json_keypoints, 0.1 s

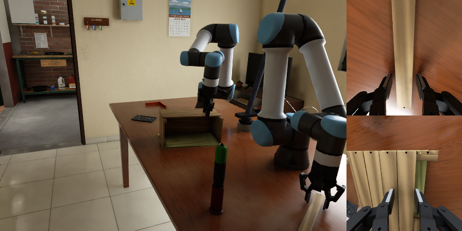R 336 88 181, -5 -21 -98, 20 96 -22, 38. L 222 688 25, 0 -1 -100, 48 -88 0, 46. Camera 963 1176 561, -36 -88 -31, -93 37 2
{"right": {"points": [341.8, 113.0, 298.4, 330.2, 60.2, 187.5, 341.8, 115.6, 175.0]}, "left": {"points": [222.6, 688.7, 144.6, 238.0, 659.2, 24.7, 206.6, 717.0, 24.5]}}

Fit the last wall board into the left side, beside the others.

{"right": {"points": [341.6, 112.7, 298.1, 329.9, 59.6, 187.3, 341.5, 114.7, 174.7]}, "left": {"points": [222.5, 688.7, 144.8, 232.7, 668.9, 24.9, 211.8, 707.3, 24.7]}}
